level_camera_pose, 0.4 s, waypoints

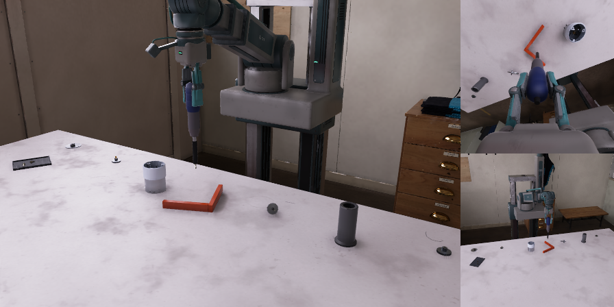R -91 233 1047, 2 100 -1, -53 1 85, 34. Base. Camera 515, 0 34 94, 100 0 0
R477558512502600499447501585034 B500500500

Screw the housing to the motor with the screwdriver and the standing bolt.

R453561532501600500430501572024
